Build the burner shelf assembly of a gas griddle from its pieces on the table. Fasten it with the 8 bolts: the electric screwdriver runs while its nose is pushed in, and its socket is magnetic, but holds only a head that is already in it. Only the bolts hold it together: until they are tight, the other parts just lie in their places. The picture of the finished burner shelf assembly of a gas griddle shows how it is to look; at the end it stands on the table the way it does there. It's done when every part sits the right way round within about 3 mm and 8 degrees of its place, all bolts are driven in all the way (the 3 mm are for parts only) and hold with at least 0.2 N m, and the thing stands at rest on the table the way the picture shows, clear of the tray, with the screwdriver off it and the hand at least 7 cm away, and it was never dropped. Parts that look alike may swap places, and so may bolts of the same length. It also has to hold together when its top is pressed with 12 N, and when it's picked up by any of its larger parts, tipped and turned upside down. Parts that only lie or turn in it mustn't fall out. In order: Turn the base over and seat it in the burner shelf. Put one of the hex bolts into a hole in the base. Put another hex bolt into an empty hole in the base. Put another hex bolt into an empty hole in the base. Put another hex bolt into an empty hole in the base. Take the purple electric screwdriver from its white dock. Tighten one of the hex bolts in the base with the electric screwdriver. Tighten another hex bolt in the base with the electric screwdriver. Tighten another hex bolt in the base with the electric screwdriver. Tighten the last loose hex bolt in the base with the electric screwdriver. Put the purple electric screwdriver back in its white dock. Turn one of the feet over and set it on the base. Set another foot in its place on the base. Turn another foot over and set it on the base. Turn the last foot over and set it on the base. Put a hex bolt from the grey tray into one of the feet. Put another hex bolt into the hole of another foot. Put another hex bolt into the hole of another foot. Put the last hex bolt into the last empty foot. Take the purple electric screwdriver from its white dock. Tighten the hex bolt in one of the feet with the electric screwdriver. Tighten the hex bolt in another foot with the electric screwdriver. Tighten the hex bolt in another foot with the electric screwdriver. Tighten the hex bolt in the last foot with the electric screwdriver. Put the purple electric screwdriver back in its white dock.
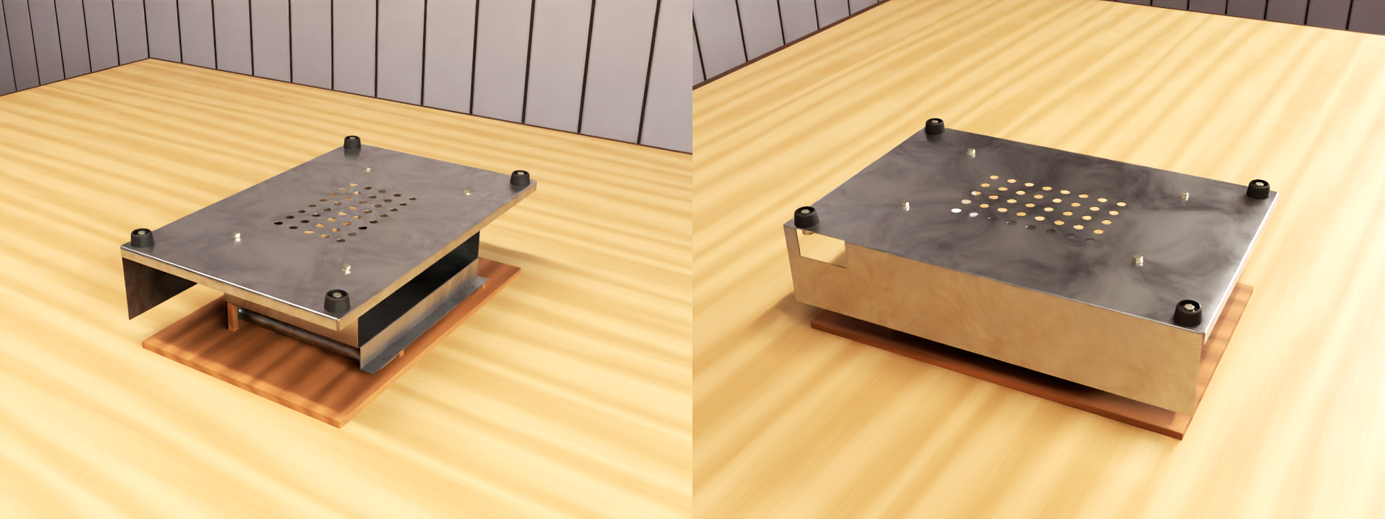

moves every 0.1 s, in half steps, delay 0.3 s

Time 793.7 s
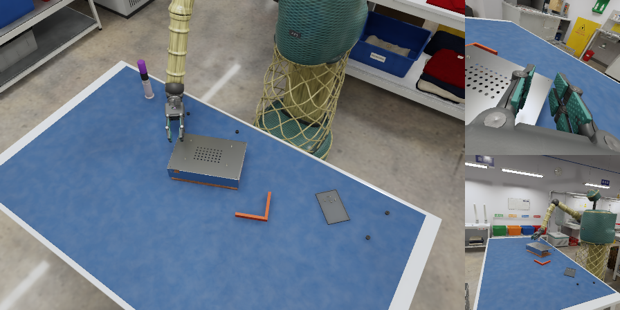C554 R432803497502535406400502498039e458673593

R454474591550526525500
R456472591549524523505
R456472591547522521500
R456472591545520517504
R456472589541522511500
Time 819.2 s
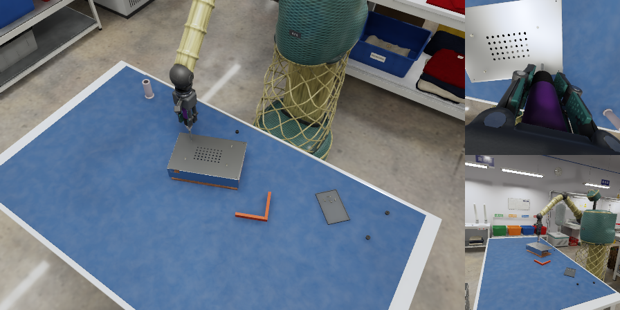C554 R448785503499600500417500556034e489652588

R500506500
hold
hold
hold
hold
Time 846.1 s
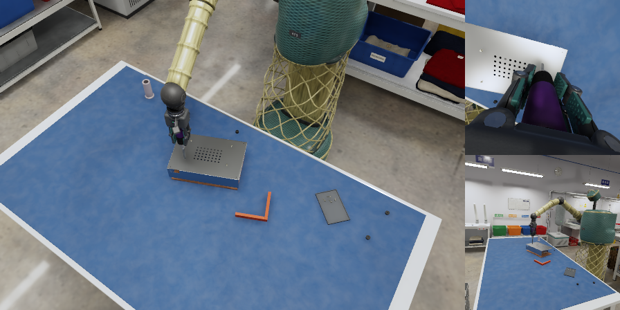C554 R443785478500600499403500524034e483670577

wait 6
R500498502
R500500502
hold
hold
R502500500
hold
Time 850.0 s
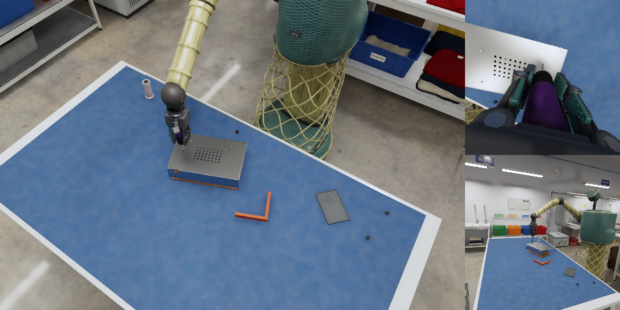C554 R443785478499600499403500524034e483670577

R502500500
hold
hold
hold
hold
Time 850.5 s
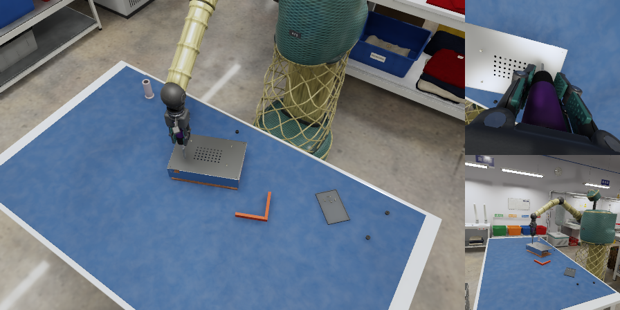C554 R443785478499600500403500524034e483670577

hold
hold
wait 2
R500496500
hold
hold
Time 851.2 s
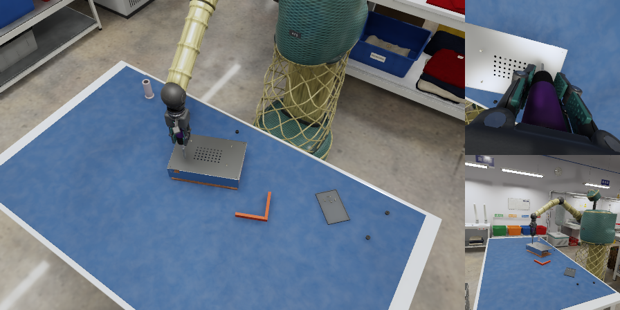C554 R443785478499600500403499524034e483670577

hold
R502494502
hold
hold
R500496500
hold
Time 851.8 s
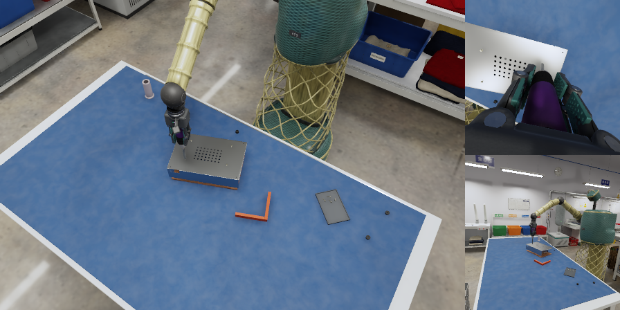C554 R443785478500600499403500524034e483670577

hold
hold
R502498500
hold
R500500500
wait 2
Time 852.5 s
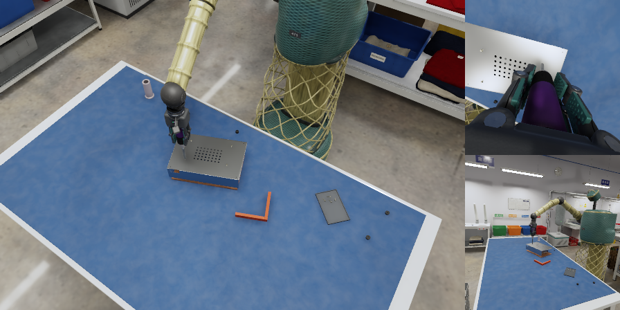C554 R443785478500600499403500524034e483670577

R502500502
hold
hold
R500500500
hold
hold
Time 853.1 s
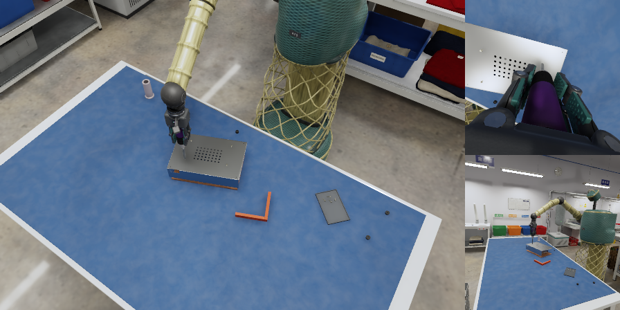C554 R443785478499600499403500524034e483670577

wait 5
R500496500
hold
hold
R500496500
hold
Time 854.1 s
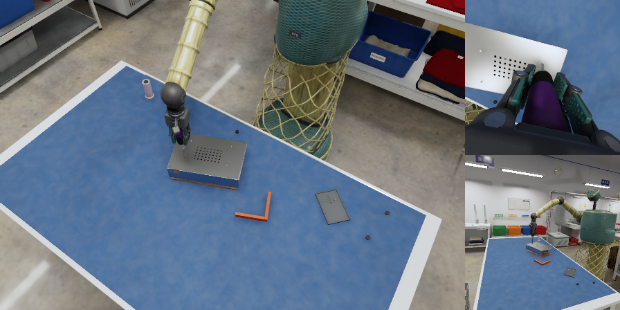C554 R443785478500600499403500524034e482670577

hold
hold
hold
hold
hold
hold
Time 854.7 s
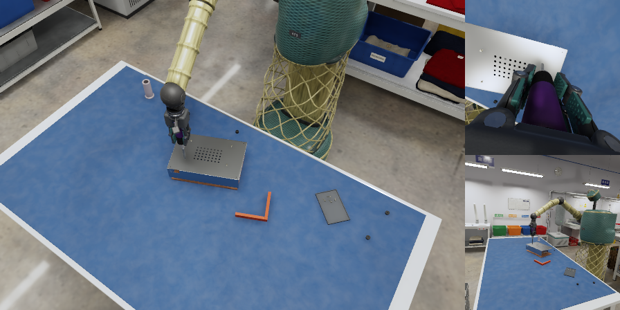C554 R442785478500600499403500524034e482670577

hold
hold
hold
R500498500
hold
R500500500
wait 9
R502502500
R502504500
R500508500
R500510500
hold
hold
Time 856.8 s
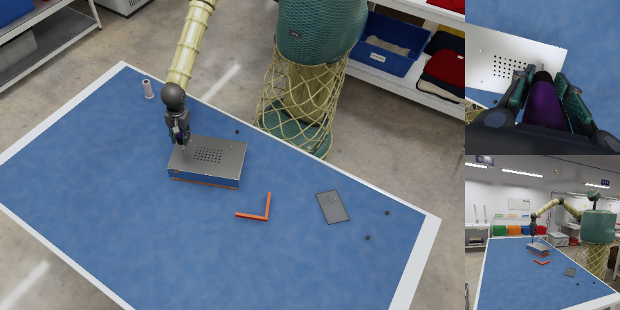C554 R443785478500600499403500524034e482670577

hold
hold
hold
R500506500
hold
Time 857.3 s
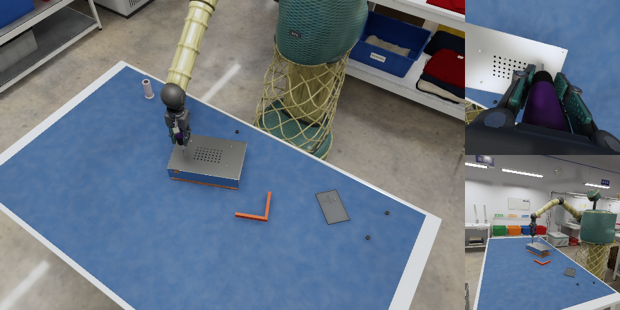C554 R443786478500600499403500524034e482671577

hold
hold
hold
hold
hold
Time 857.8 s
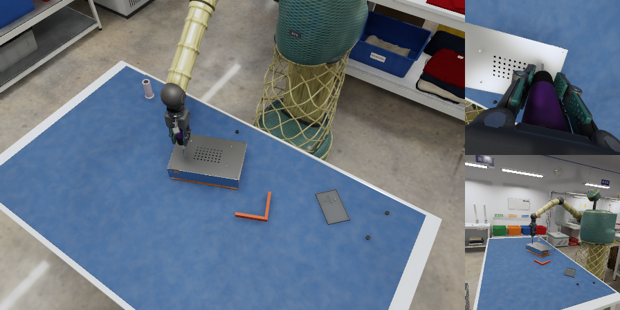C554 R443786478500600499403500524034e482671576

hold
hold
hold
R500506500
R500508500
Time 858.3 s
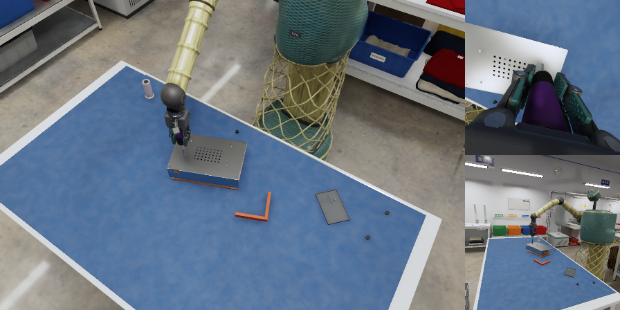C554 R443786478500600499403500524034e482671576

R500508500
R500508500
R500508500
R500508500
R500510500
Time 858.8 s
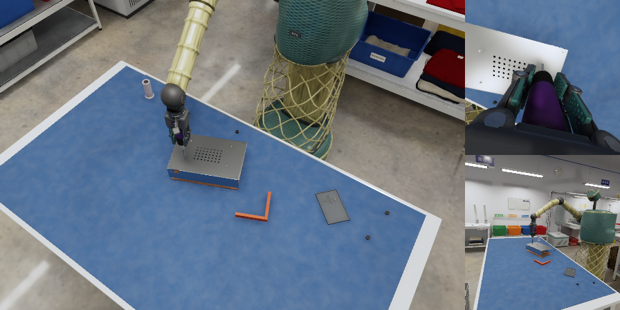C554 R443786478500600499403500524034e482671576

hold
hold
R500508500
R500510500
hold
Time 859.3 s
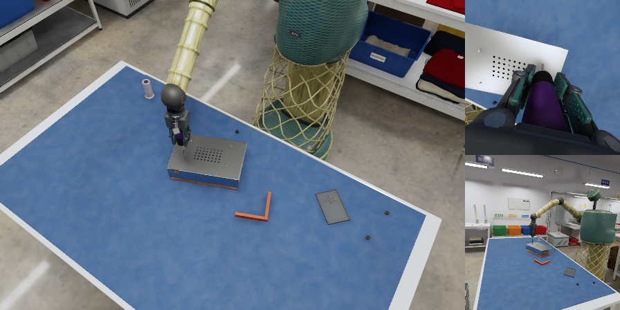C554 R443787478500600499403500524034e482671576

hold
hold
hold
hold
hold
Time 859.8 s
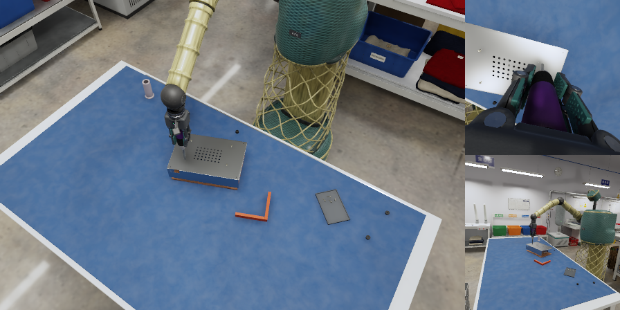C554 R443787478500600499403500524034e482671576

hold
hold
hold
hold
hold
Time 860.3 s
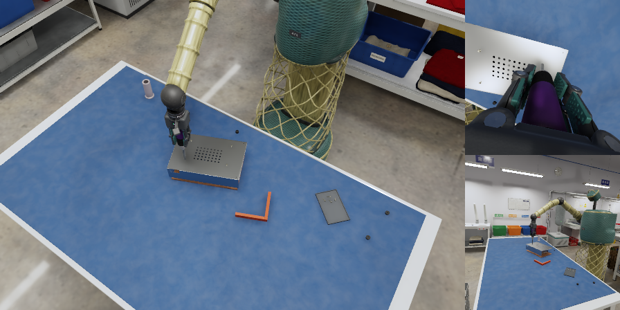C554 R443787478500600499403500524034e482671576

hold
hold
hold
hold
hold
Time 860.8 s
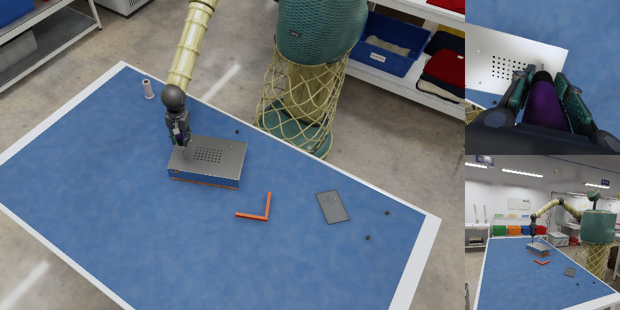C554 R443787478500600499403500524034e482671576

hold
hold
R500506500
R500498500
R500492500
